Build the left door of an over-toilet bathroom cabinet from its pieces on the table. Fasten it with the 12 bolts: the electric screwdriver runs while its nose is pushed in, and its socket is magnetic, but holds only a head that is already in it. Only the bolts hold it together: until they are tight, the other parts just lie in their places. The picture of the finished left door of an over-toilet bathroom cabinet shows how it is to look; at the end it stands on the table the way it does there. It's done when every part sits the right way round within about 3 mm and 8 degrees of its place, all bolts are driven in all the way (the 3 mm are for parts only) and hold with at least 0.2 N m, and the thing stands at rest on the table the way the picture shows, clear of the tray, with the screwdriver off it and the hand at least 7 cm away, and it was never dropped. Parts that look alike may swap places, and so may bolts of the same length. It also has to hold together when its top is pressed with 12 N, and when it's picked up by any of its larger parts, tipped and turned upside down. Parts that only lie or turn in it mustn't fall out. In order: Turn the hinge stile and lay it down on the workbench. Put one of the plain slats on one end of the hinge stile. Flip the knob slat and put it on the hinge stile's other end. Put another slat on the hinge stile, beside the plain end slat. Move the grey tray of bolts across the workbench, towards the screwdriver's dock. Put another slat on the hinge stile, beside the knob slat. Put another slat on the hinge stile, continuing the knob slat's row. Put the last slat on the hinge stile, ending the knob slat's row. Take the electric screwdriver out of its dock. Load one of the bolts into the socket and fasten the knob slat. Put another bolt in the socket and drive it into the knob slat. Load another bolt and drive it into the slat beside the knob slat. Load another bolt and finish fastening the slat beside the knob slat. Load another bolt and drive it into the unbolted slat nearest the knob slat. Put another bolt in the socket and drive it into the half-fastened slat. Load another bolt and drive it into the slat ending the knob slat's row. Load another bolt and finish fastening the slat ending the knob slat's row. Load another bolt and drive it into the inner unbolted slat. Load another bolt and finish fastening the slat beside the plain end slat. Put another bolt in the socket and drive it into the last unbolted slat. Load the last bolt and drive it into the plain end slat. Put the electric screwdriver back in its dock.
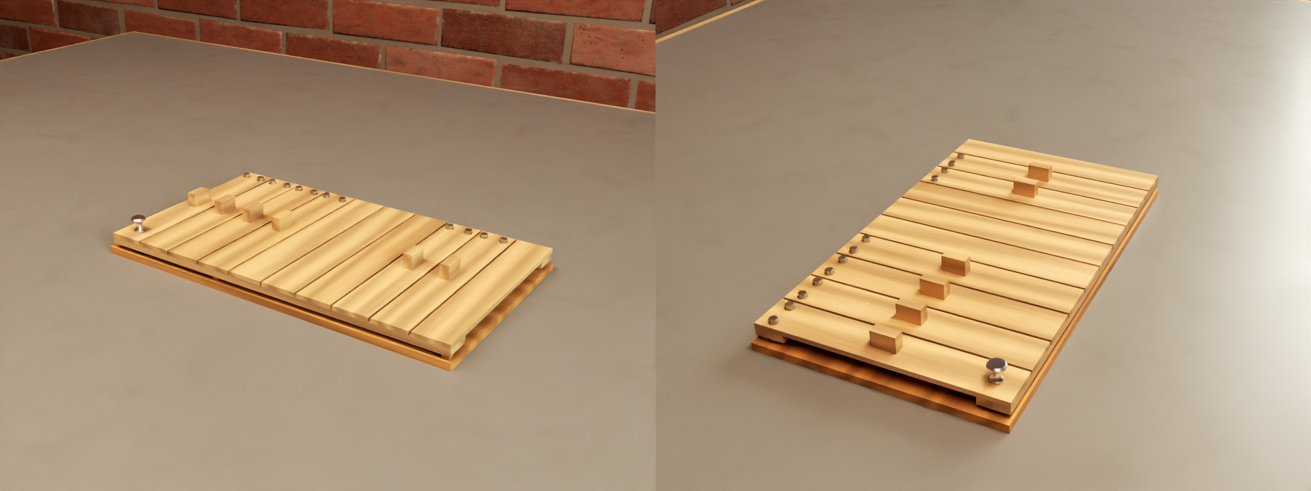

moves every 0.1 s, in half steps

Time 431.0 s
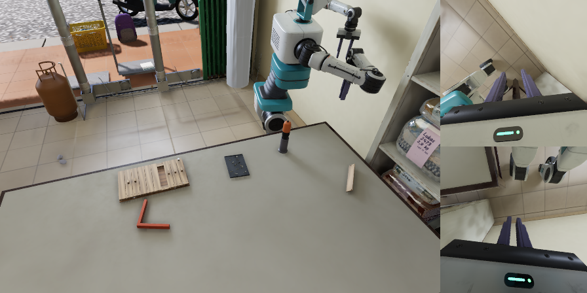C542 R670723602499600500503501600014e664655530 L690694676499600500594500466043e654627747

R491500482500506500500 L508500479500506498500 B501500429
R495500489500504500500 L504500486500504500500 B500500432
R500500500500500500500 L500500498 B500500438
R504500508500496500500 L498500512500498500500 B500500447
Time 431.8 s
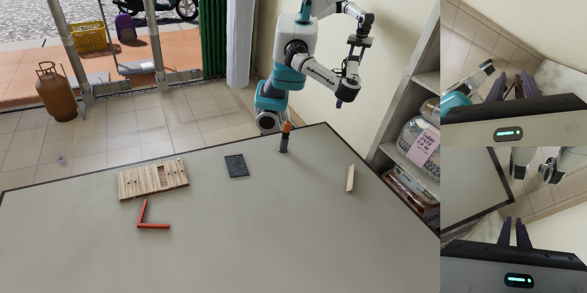C542 R660723584499600500526500597014e631655514 L696693652500600499584499445043e682627726

R519500526500490500500 L494500539500490500500
R512500517500494500500 L495500525500494500500
R505498509 L497500510
R502500504500498500500
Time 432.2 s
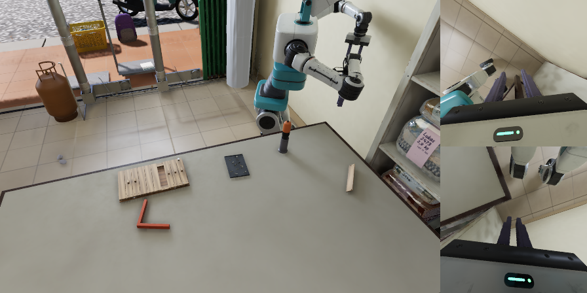C542 R663723588498600499521501598014e636656518 L695694658500600499586500450043e679628732

hold
L500500500
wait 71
R500498500
R500490500
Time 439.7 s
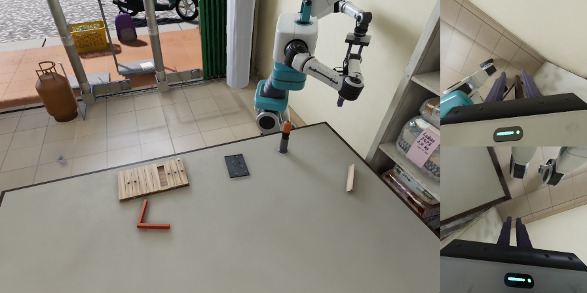C542 R663723588498600499520501598014e636656518 L695694658500600499586500450043e679628732

R500476500
R500458500
R500442502
R500426502
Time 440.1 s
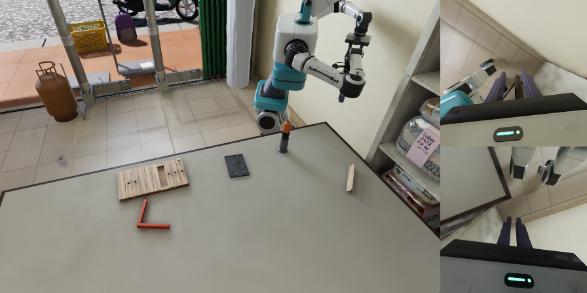C542 R663714588499600500520501598014e637652518 L695694658500600499586500450043e679628731

R500418504
R500424502
R498438500
R498456500
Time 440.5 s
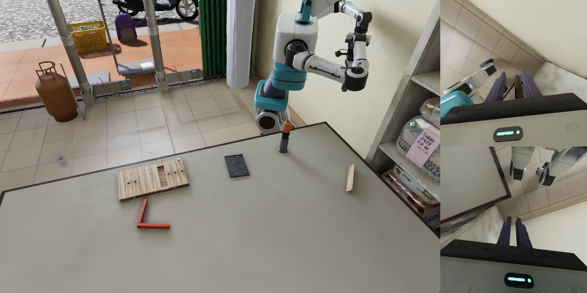C542 R663697589499600500520501598014e638644519 L695694658500600499586500450043e679628731

R500474500
R502488500
hold
hold
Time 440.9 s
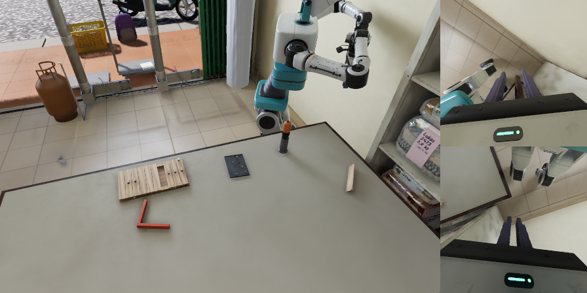C542 R663694589498600499520501598014e639642519 L695694658500600499586500450043e679628731

hold
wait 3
R503502494500502500500
R510504483498510502500e491492493
R522506465497522506500
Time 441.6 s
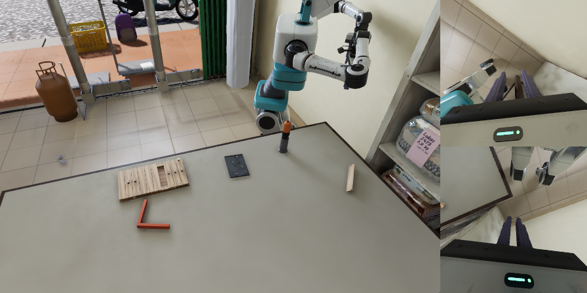C542 R665694586497600499526502597014e638641519 L695694658500600499586500450043e679629732

R534508444495532509500e480486484
R540512423493542511500e472482479
R541514401493552511500e467482475 Le500498500
R541516379491560511500e461484472
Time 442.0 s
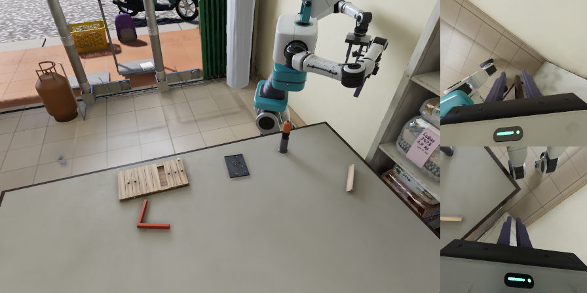C542 R674697567487599497557510582014e632639515 L695693658500600499586500450043e679629731

R534518357491566511500e456482471
R523520341491570511500e451486471
R507518328489574509500e447486474
R488518322489574509500e445492474
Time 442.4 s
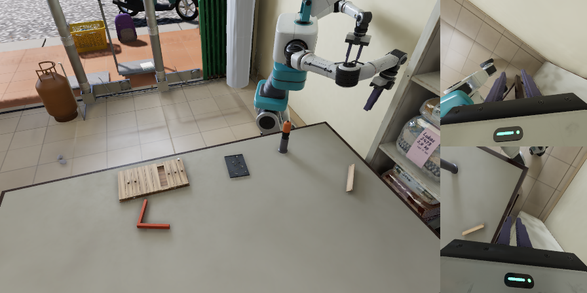C542 R678700544481598497581518556014e624635510 L695693658500600499586500450043e679628732

R500500498504502502500 L502506500
hold
hold
hold
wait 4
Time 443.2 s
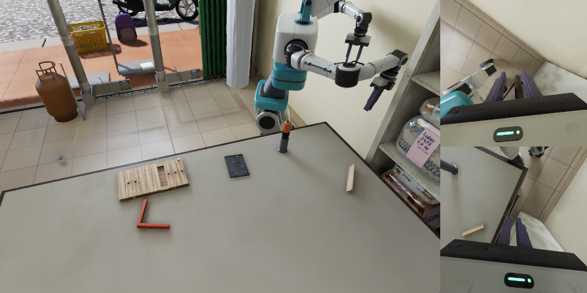C542 R678700544480598498582517555014e624636509 L695694658500600499586500450043e680628732

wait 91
R496500502
R491500507
R485500514
R480500516
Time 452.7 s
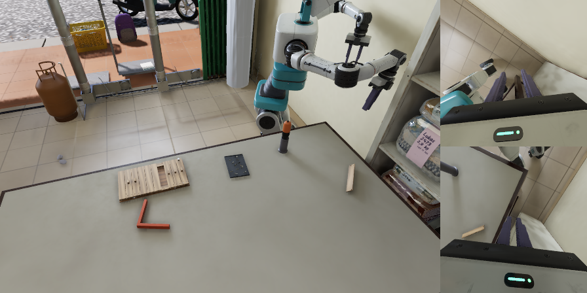C542 R676700545480598499582517555014e623636509 L695694658500600499586500450043e680628732

R478500519
R474500521
R472500519502502502500
R467502514500506502500
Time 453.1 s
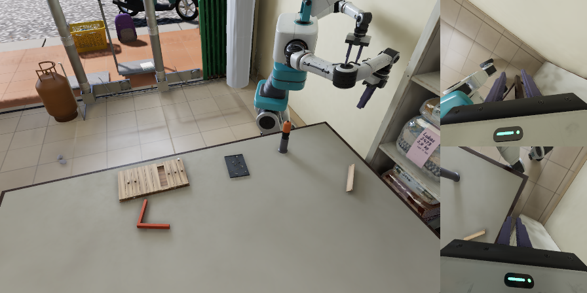C542 R670700549480598499582517555014e621636508 L695694658500600499586500450043e679628732

R463506508500516502500
R455510497498526502500
R450514487498536502500
R445518480498544504500
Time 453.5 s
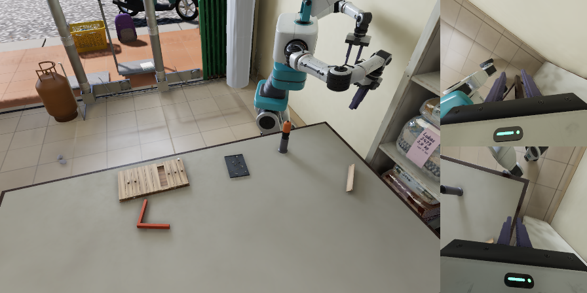C542 R661702549479598502591519538014e613638504 L695694658500600499586500450043e679628732

R439522477497550506500
R441522472495550507500
R448520470495546507500
R460520462496540504500
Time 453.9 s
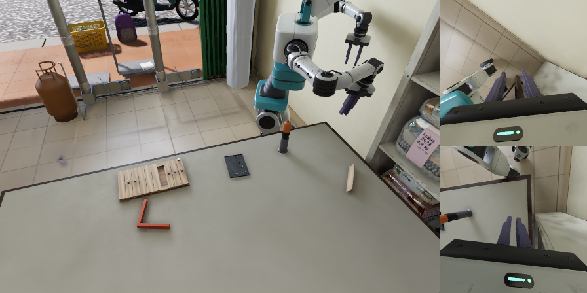C542 R648707543477597507597523502014e599641500 L695694658500600499586500450043e679628732

R470522451496532504500
R481522442498526504500
R495522436498520504500
R502524431496516504500
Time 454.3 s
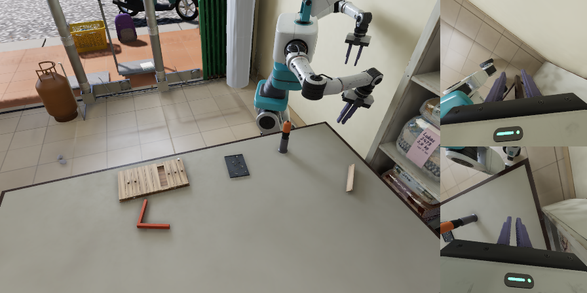C542 R644712531476596511595526481014e589643499 L695694658500600499586500450043e679628732

R502528431496516502500
R502530431496516502500
R502528431498516502500
R505524435498514502500e502496500
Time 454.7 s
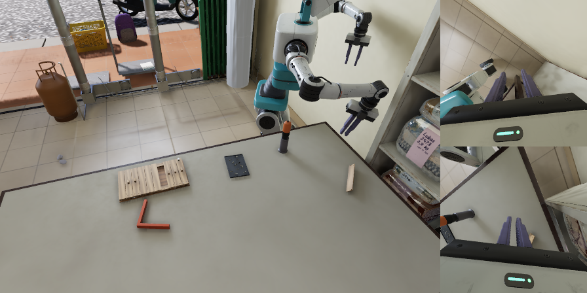C542 R645718515475596513591528469014e587645499 L695694658500600499586500450043e679628732

R506522441496510502500
R510522447496506500500
R512524448498504500500
R516522448
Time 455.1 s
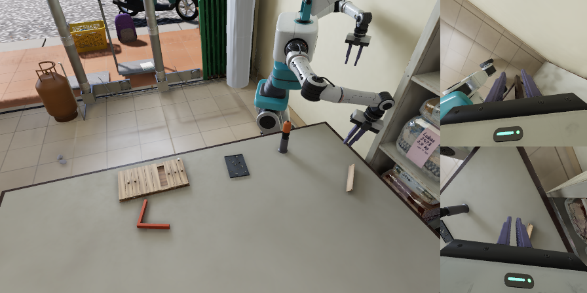C542 R647723503474596513588529463014e590645499 L695694658500600499586500450043e680628732

R517522450
R517522452
R517520452
R517520452
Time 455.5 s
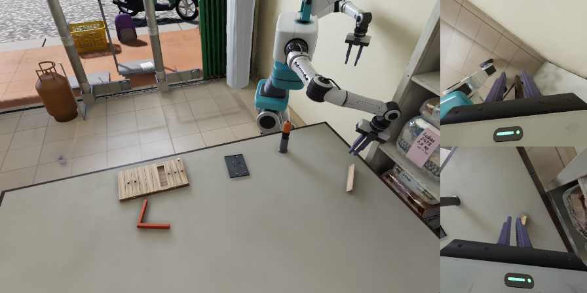C542 R650728492474596513588529463014e596646500 L695694658500600499586500450043e680628732

R517520454
R515520456e533500504
R516518462
R515512468
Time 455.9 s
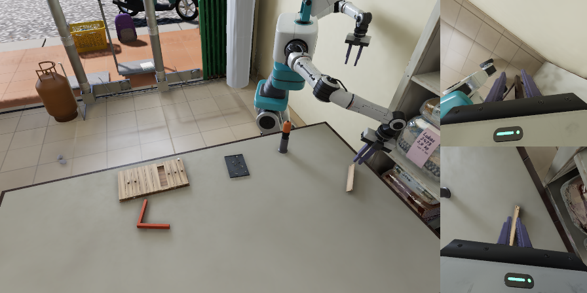C542 R654732482475596513588529463014e604647501 L695694658500600499586500450043e679628732

R508510479 L500498500
R505506489
R504502496
hold
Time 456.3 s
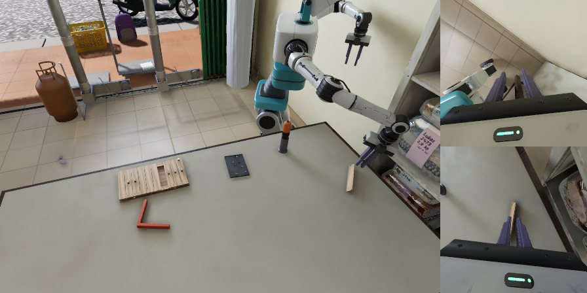C542 R655734479475596513589528463014e607648502 L695694658500600499586500450043e679628732

hold
hold
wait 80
R498504502
R496510502
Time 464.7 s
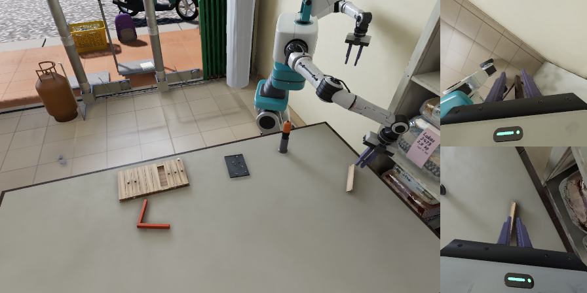C542 R655734479475596513589528463014e607648502 L695694658500600499586500450043e679628732

R494520503
R492530505500502500500
R491536507
R491534505
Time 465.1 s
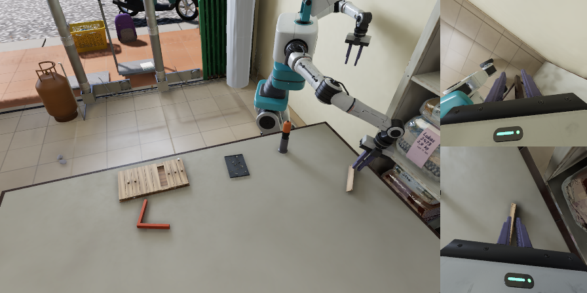C542 R653741481475596513588528462014e606650502 L695694658500600499586500450043e679628732

R492530505
R494522503
R496516500
R496510498
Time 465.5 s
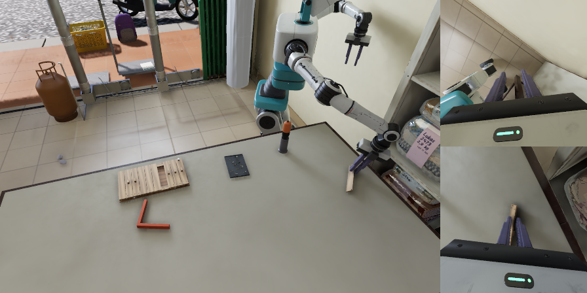C542 R652745481475596513588528462014e606651502 L695694658500600499586500450043e679628732

hold
hold
R500500500500500500486
hold
hold
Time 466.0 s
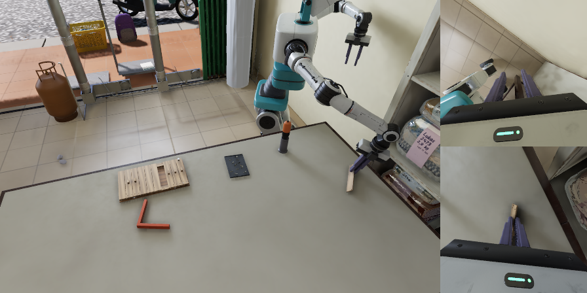C542 R651745481474596513588529462004e606652502 L695694658500600499586500450043e679628732

hold
hold
hold
hold
hold
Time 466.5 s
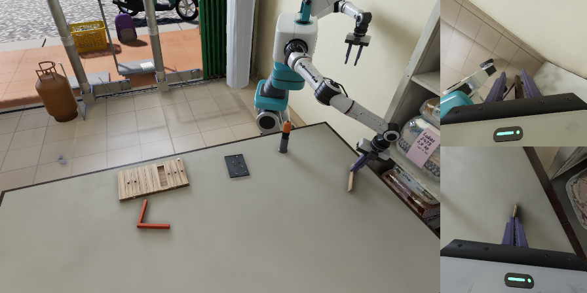C542 R651745481474596513588529462002e606652502 L695694658500600499586500450043e679628732

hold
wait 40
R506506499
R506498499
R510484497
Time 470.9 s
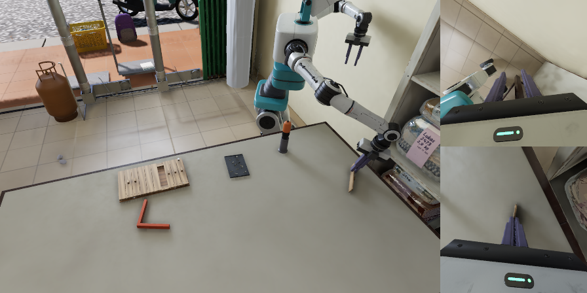C542 R652744481474596513588528462002e606651502 L695694658500600499586500450043e679628732

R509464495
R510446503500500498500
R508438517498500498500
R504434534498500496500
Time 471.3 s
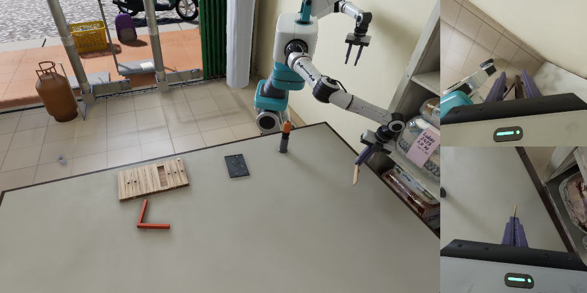C542 R654732483477597511589526462002e603648501 L695694658500600499586500450043e679628732

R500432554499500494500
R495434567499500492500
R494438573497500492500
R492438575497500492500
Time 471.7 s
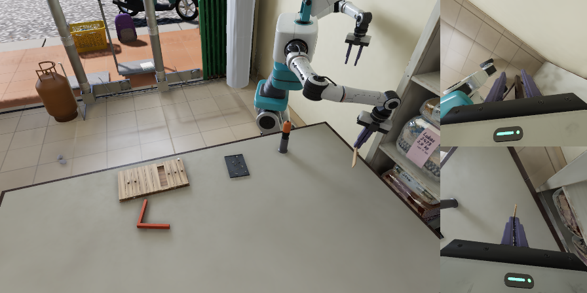C542 R653718498483598508590519462003e591644499 L695694658500600499586500450043e679628732

R492436575499500494500
R494434575499500494500
R496436575499500492500
R496438577499500492500
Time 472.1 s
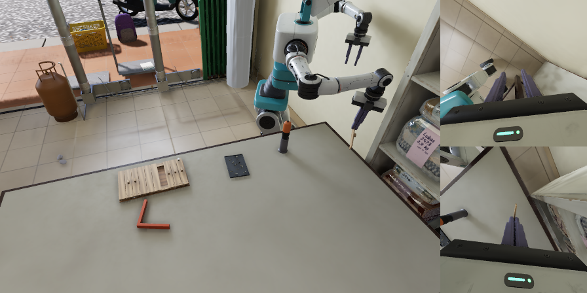C542 R652703514490599506591511461002e585643499 L695694658500600499586500450043e679628732

R494438575499500492500
R494438575499500492500
R494440575499500492500
R494444571499500494500e518478502
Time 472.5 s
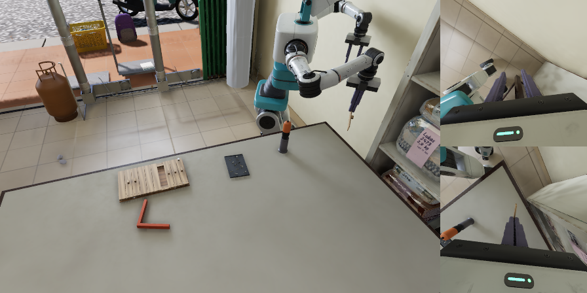C542 R651690530497600503592504461002e585641499 L695694658500600500586500450043e680628732

R495450563499500494500
R498460551500500496500
R498474534500500498500
R500484520
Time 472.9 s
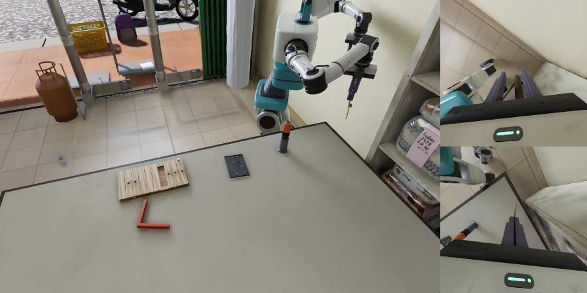C542 R650682540500600502592501461002e589637500 L695694658500600500586500450043e680628732

hold
R500498502
R500500500500500500500
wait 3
R500500502 L500500502 B500500504
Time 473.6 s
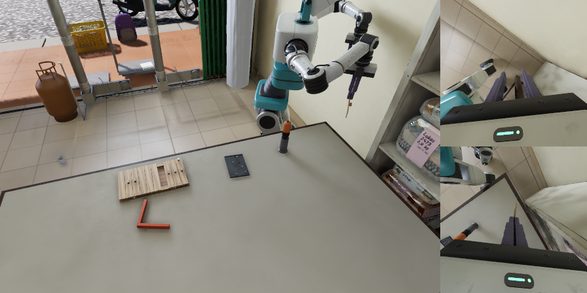C542 R650681540500600502592501461002e590636500 L695694658500600499586500450043e680628732

R509500507500498500500 L497500510500498500500 B500500515
R522500516500494500500 L495500525500494500500 B500500530
R534500525500490500500 L493500537500490500500 B500500544
R538500530500488500500 L489500543500488500500 B500500555
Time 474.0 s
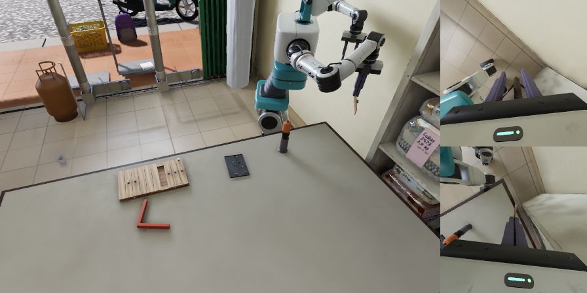C542 R662681549500600502596501473002e607635501 L692694671500600500592500461043e669628743

R533500529500488498500 L487500538500490500500 B500500564
R526500524500492498500e530484513 L485500532500490500500 B500500569
R517500519500494498500 L488500523 B500500571
R508498513 L492500513500496500500 B500500570
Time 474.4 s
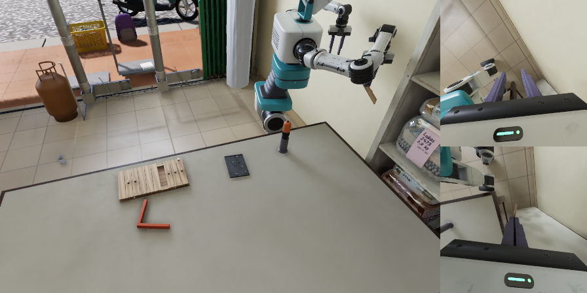C542 R684681573499600502600501500002e641632512 L679694699500600499599499488043e639630763

R504500503 L498500502 B500500565
R498500493500502500500 L504500493500502502500 B500500557
R490500483500504500500 L513500485499506502500 B500500547
R486500472500506500500 L518500479502508501500 B500500534
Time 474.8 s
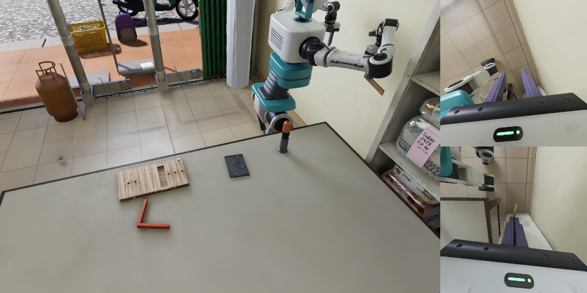C542 R693681590499600502599500517002e662632523 L667694713500600499600500505043e617630769

R482500463500510500500 L524500471502510501500 B500500520
R479500457500512500500 L529500466500512500500
R481500457500512500500 L528500468500510500500
R485500468499508502500 L522500474500508500500
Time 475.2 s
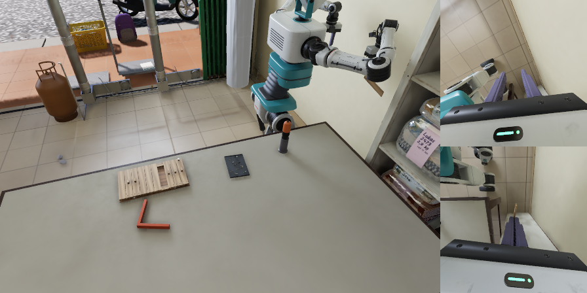C542 R691681585500600502599500512002e658635519 L670694709500600500600500500043e621629766

R492500484499504502500 L512500486
R495500496
L500500500
hold
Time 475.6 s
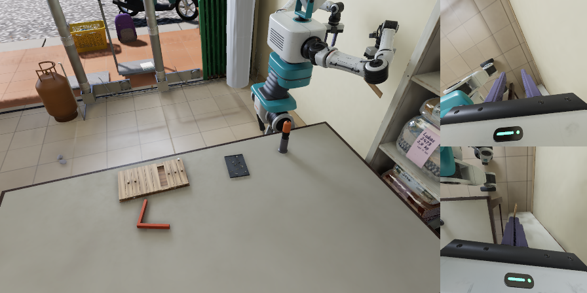C542 R690681583499600502599501510002e657636518 L672694707500600499600500498043e623629764

hold
hold
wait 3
B498500500
B492500500
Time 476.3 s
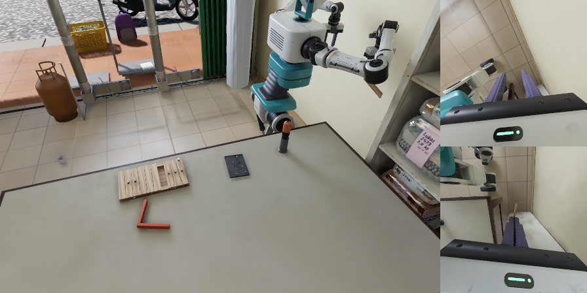C542 R689682583499600502599501511002e656636518 L671694707500600499600500498043e623629764

B485500499
B478500499
L499498497 B472500499
R498500499 B465500499
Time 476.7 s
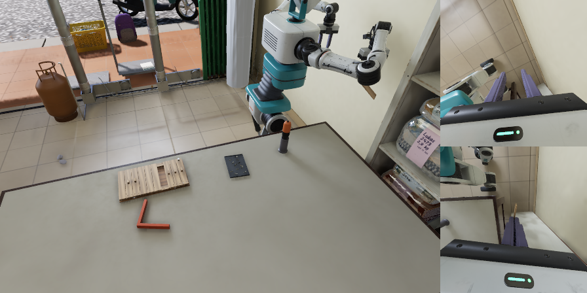C542 R679682580499600502599501510002e648636515 L662694704499600499600501498043e615629762

B459500499
B454500499
R499498497 B449500498
B444500498
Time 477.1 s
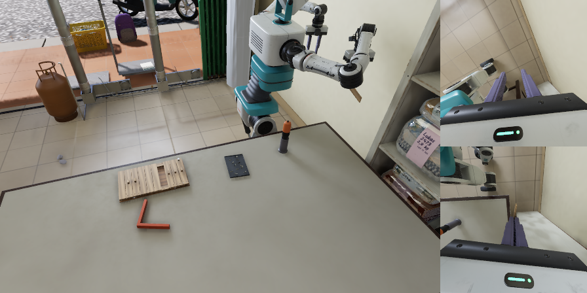C542 R658681573499600502600501510002e628636509 L642694698499600499600501498043e596628756

B440500498
B437500498
L500500500 B434500498
R498500499 B431500498
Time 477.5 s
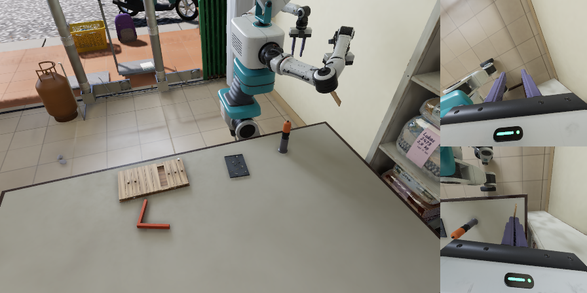C542 R630681564499600502600501509002e600636501 L614694689500600499600500497043e570628748

B430500498
B429500498
B429501498
B429501498
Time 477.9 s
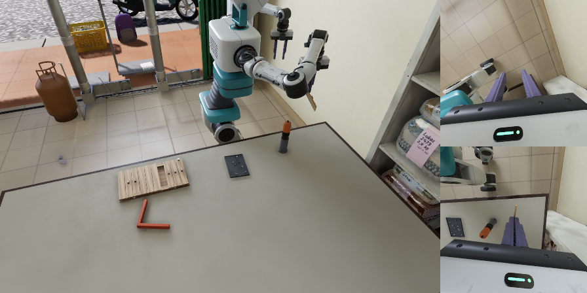C542 R599681556499600502600501509002e569636493 L584694680500600499600500496043e540628740

L500500500 B430500498
L501500498 B432500498
B435500498
B438500498
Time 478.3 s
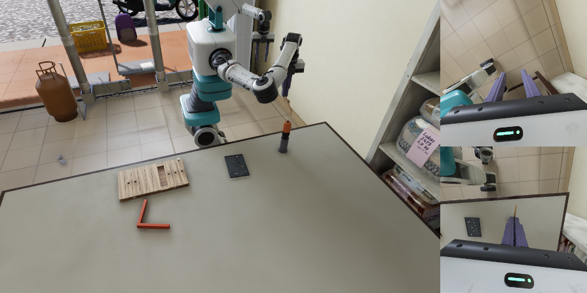C542 R570681547499600502600501508002e538636484 L556694672500600499600500496043e512628731

B442500498
B446500498
B451500498
B456500498
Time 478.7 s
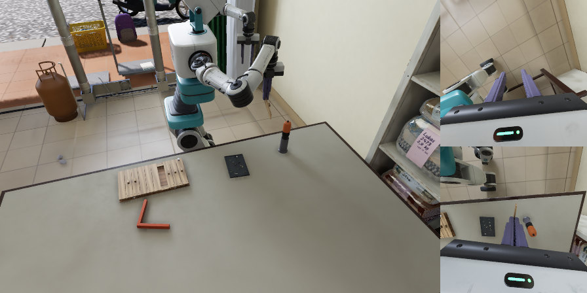C542 R547681541499600502600501507002e514636478 L534694666500600499600500495043e489628725

L501502503 B462500499
R502500501 B468500499
R503500503 B474500499
L499500502 B480500499
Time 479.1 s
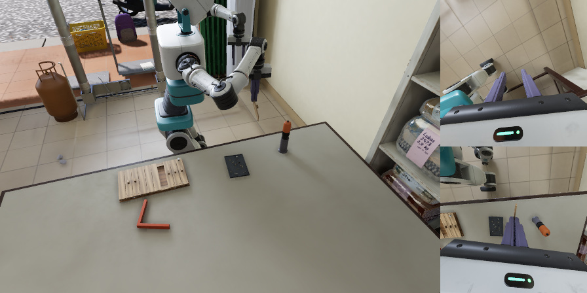C542 R534681537499600502600501507002e500636474 L521694662500600499600500495043e475629721

B487500500
hold
R502502501 B499500498
R501502496 L505502498 B500500493
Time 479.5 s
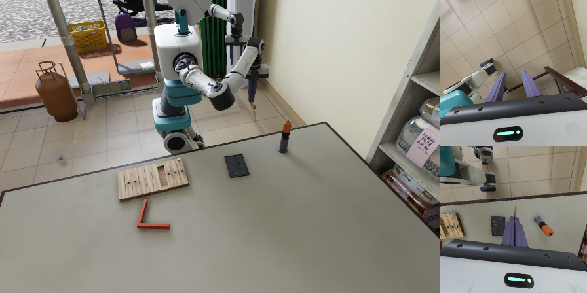C542 R532681536499600502600501507002e496636473 L519694662500600499600500494043e472629721

R493500489500504500500 L508500490500504500500 B500500487
R488500485 L508498484500506500500 B500500481
R489500483500504500500 L510500482500504500500 B500500475
R489500482500506500500 L511500485500504500500 B500500469
